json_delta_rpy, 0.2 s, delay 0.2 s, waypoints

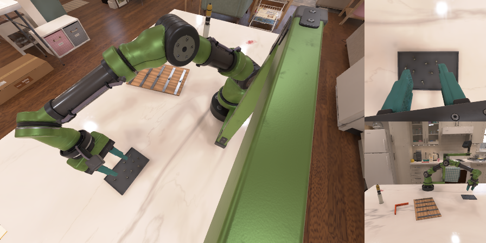R 237 462 100, -34 -3 -94, -10 100 0, 43. Camera 12 442 530, 24 -44 -87, -88 -48 0

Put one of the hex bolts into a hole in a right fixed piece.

{"arm": {"position": {"x": -25.9, "y": -25.6, "z": -50.0}, "rotation": {"roll": -1.3, "pitch": 9.6, "yaw": 19.9}, "grip": 0.28}}
